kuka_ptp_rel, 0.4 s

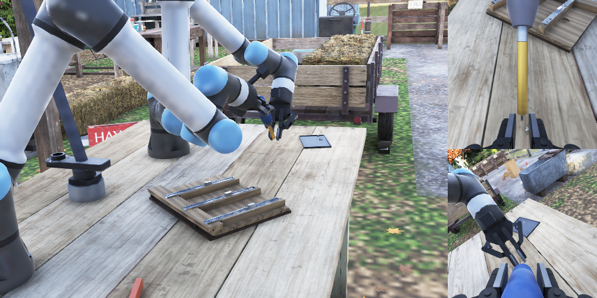R joints 40 34 104 199 59 12, 453 248 220, 25 88 -41, 81 -42 -42, 32. L joints -40 4 130 101 57 40, 450 404 95, 0 -71 -71, -100 0 0, 14. Camera 804 -1100 524, -32 90 -30, 95 32 -5

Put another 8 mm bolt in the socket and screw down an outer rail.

R: PTP_REL {A1 -0.45, A2 -3.30, A3 1.67, A4 -3.40, A5 0.29, A6 -1.67}
R: GRIP(0.0)
L: PTP_REL {A1 -1.43, A2 -0.83, A3 -1.85, A4 -3.42, A5 0.78, A6 -1.41}
